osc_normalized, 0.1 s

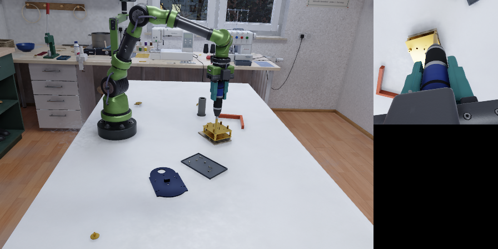R 420 -104 212, 1 -1 -100, -93 -38 0, 35. Camera 222 -1189 571, 7 91 -41, 100 -5 4

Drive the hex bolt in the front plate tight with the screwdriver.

[-0.001, 0.000, -0.009, 0.000, 0.000, 0.000, 0.99]
